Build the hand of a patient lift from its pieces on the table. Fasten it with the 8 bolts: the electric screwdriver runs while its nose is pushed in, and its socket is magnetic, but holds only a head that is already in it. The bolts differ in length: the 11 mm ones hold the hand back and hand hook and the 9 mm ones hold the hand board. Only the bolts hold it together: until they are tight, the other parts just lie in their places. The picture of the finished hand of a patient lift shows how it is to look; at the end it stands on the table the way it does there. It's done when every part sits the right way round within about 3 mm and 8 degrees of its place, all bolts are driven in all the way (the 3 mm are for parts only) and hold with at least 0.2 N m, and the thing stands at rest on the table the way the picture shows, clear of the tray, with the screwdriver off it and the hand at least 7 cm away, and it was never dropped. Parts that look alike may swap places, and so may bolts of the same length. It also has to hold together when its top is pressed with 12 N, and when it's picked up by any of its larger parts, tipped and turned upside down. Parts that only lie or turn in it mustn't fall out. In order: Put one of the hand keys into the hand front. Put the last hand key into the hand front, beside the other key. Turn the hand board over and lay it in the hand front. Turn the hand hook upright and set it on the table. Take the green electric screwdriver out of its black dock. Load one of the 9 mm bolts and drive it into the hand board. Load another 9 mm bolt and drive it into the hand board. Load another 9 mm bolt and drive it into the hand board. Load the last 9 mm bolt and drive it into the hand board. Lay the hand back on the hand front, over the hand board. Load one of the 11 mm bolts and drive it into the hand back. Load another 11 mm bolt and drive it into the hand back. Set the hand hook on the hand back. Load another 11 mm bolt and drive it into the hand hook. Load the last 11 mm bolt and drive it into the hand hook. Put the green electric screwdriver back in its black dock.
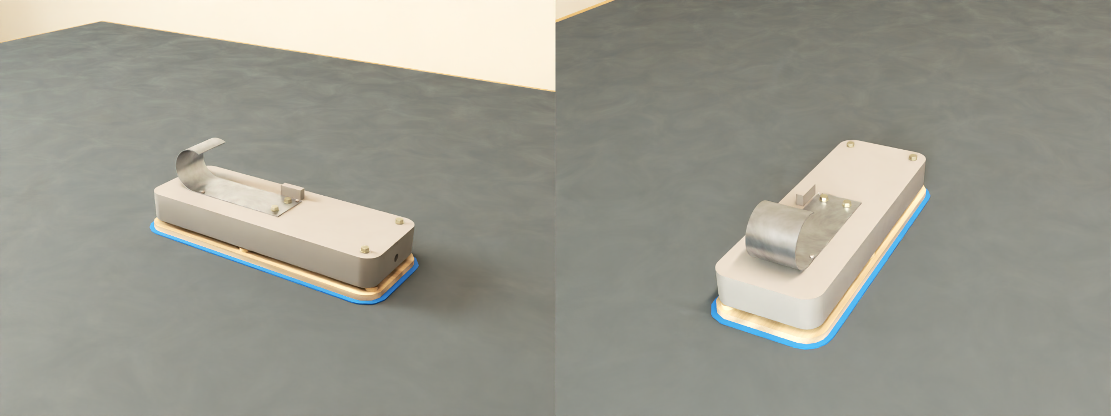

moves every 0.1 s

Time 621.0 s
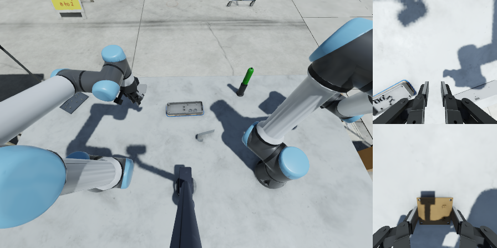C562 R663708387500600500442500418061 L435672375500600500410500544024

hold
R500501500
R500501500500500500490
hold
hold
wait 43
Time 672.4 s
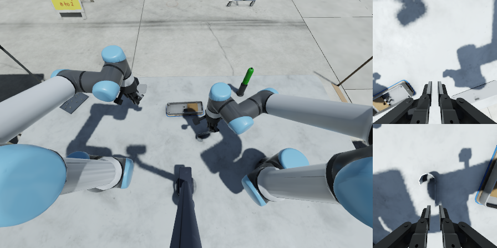C562 R530691348500600500472500596016 L435673375500600500410500544011

R499521501500501500500
R499518500
R500515500
R500512500
R501509501
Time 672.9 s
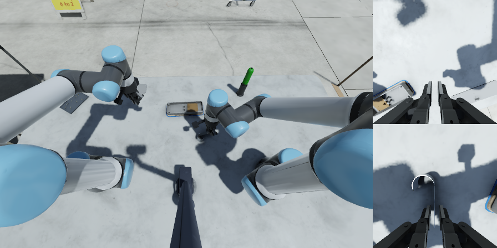C562 R529701348500600500473500596016 L435673375500600500410500544011

R501506501
hold
hold
R500500499500500500484
hold
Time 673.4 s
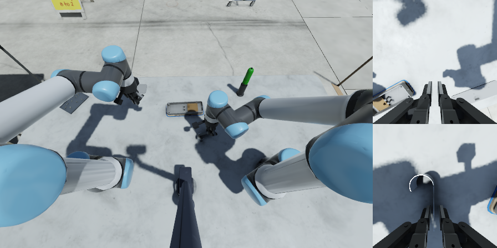C562 R530702348500600500473500596016 L435673375500600500410500544011

R500500500
hold
hold
hold
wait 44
R500496500 L502498501500498498540
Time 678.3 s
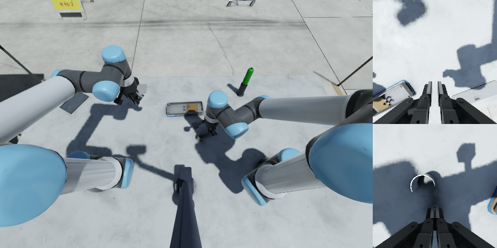C562 R530702348500600500473500596000 L435673375501600500410500544011

R501488500 L508492504501495495540
R500478501500501501500 L516483508503490491540
R498470504499504502500 L525474513504485486500
R495465510495511504500 L532468516503482482500
R491464518491520507500 L536464516502481480500
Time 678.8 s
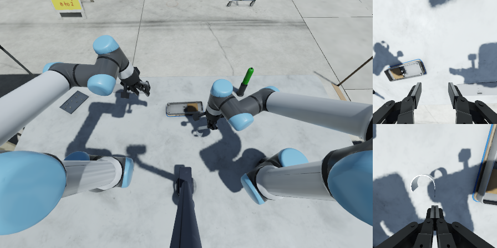C562 R528688351495600496484503599000 L447660381523597508404521521052

R488464525489527509500 L538463517501481478500
R488466529488529510500 L537465518500483477500
R488468531487530510500 L536466518498484477500
R487469532485530511500 L536464517497485477500
R486469530485530511500 L536467515496487478500
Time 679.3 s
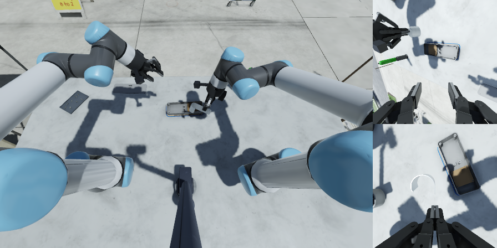C562 R522670366471594482535528589000 L467641390554582517418556491052

R485468529484530510500 L536473514496489480500
R485467527484529510500 L534486513497492484500
R487468527483528510500 L529503510498496489500
R486469527482528510500 L523514507
R484470527482527510500 L518515505
